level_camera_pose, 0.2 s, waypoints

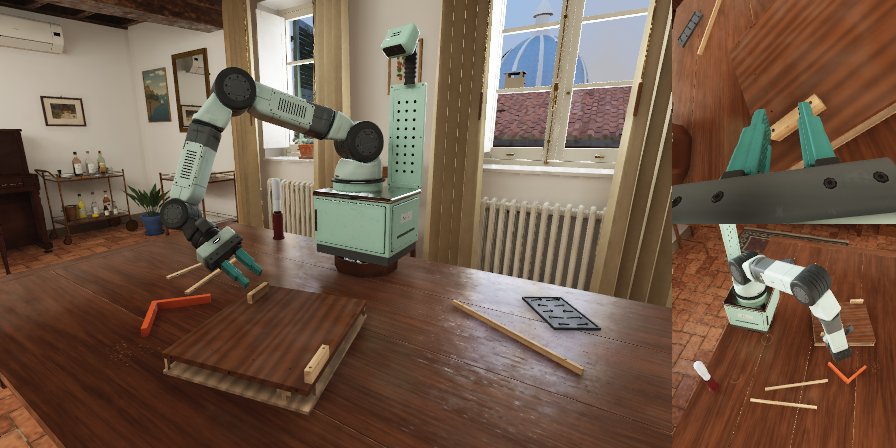R -198 315 772, 77 57 -30, -58 41 -70, 30. Camera 406, 0 24 97, 100 1 0
R451579443577557470442541430030

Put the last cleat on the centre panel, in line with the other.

R452578443566571474429546447026
